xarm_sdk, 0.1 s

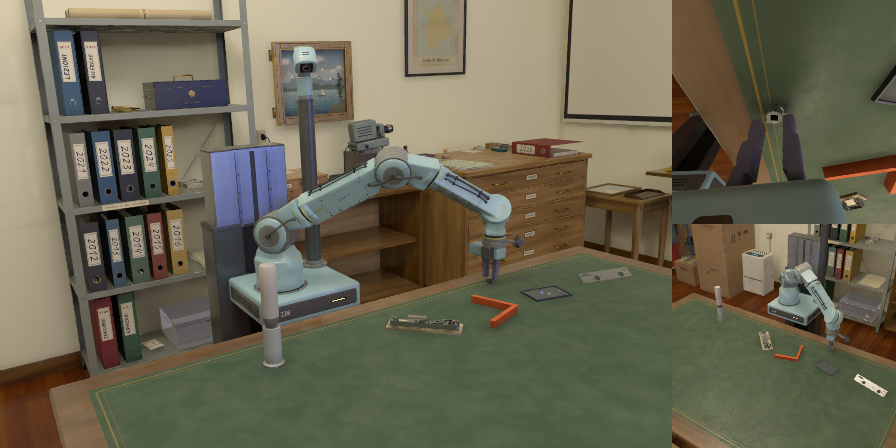R 447 512 31, -1 0 -100, 99 15 -1, 22. Base. Camera 1634 -710 608, -84 49 -24, 51 86 -4
arm.set_servo_cartesian([447.3, 512.1, 30.8, -179.7, -0.1, 98.5])
arm.set_gripper_position(257)
base.move(0.0, 0.0, 0.0)

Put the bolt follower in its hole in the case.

arm.set_servo_cartesian([447.3, 512.1, 26.8, -179.7, -0.1, 98.5])
base.move(0.0, 0.2, 0.0)
